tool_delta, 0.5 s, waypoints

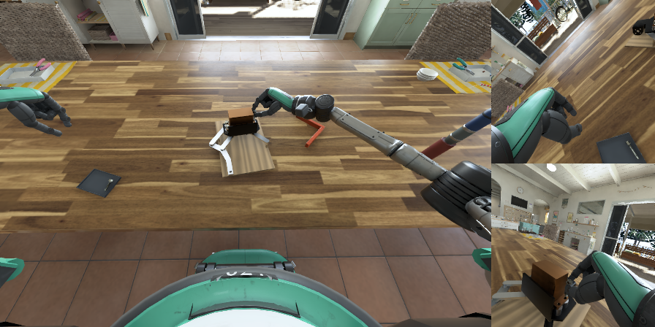R 39 388 476, -69 72 10, -44 -53 73, 0, tips 16 36 124, 16 57 126, 7 45 63, -10 43 56, -22 42 51. L -494 315 320, -1 100 0, -15 0 -99, 9, tips 15 -30 125, 15 -64 126, 6 -44 74, -10 -40 66, -21 -39 60. Base. Head -1 49. Camera 507, 0 84 54, 100 0 0

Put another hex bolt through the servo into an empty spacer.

R499499504498498503501t500511497i502489497m500500500r500500500l501500501 L500499501500500500501t500501500i500500500m500500500r500500500l500500500 B500500500
